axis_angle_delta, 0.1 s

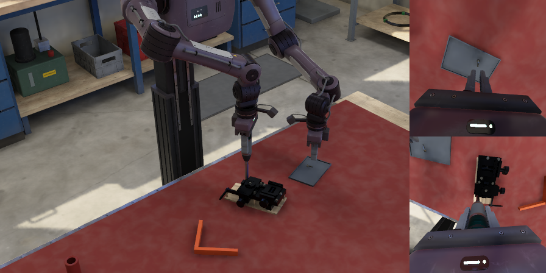R 435 -82 188, 0 0 -100, 58 -82 0, 34. L 490 180 57, 0 0 -100, -62 79 0, 10. Base. Camera 1619 -1061 1263, -68 47 -56, 59 80 -5

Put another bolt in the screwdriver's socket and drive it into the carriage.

right position: -0.1 -0.1 -0.6; rotation: 0.79 -0.60 -0.14 0.2; gripper: 0.0
left position: 0.0 0.0 0.0; gripper: 1.0
base: 0.0 0.0 0.0
